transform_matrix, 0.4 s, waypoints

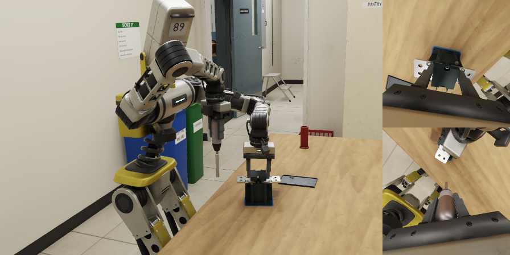R 272 -44 284, 0 0 -100, 87 -49 0, 35. L 395 46 115, -5 7 -100, -95 -30 3, 59. Base. Camera 789 -1313 667, -42 87 -25, 90 42 -6
right matrix: 0.489 0.872 -0.004 0.272 0.872 -0.489 -0.002 -0.044 -0.004 -0.002 -1.000 0.284; gripper: 0.035
left matrix: 0.293 -0.955 -0.052 0.395 -0.953 -0.296 0.067 0.046 -0.079 0.030 -0.996 0.115; gripper: 0.059
base: 0.000 0.000 0.000

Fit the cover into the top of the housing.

right matrix: 0.488 0.873 0.001 0.272 0.873 -0.488 -0.003 -0.044 -0.002 0.002 -1.000 0.285; gripper: 0.022
left matrix: 0.292 -0.955 -0.051 0.395 -0.953 -0.295 0.066 0.046 -0.078 0.029 -0.996 0.112; gripper: 0.047
